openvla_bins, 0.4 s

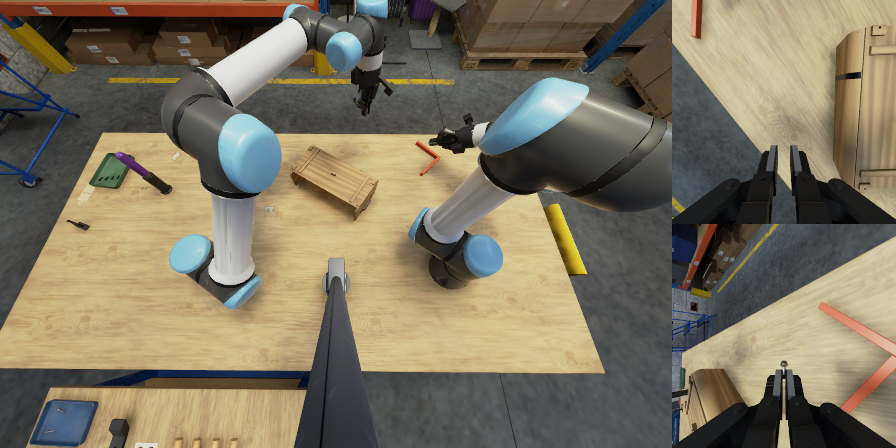R 395 -326 889, -60 -15 78, 71 36 61, 2. L 107 -411 795, 7 41 91, -58 75 -30, 12. Camera 839, 0 -38 -93

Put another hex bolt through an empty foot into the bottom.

70 120 116 199 119 83 3 138 137 137 128 128 128 36
